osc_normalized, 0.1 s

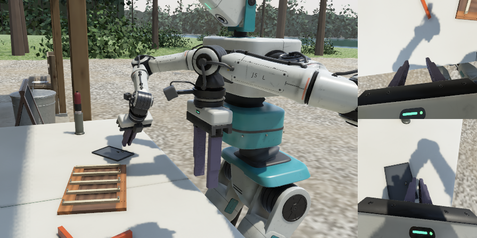R 371 -337 801, 11 -59 -80, -98 -19 0, 10. L 340 330 938, 0 0 -100, 0 -100 0, 56. Base. Camera 656 948 1257, -36 -90 -26, -93 37 2

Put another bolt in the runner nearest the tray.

[0.042, 0.012, -0.009, 0.000, 0.000, 0.005, 0.84, 0.000, 0.000, 0.000, 0.000, 0.000, 0.000, 0.13, 0.000, 0.000, 0.000]
